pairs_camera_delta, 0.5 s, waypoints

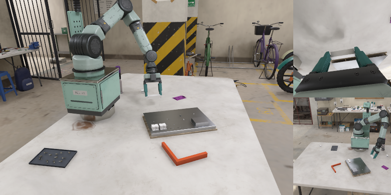R 40 -20 1225, 8 100 -2, 99 -8 15, 76. Camera 1271, -2 -93 -37

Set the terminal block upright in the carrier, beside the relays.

position x=+29 y=-64 z=-120 rotation rx=+31.6 ry=-2.9 rz=+4.7 grip=-4
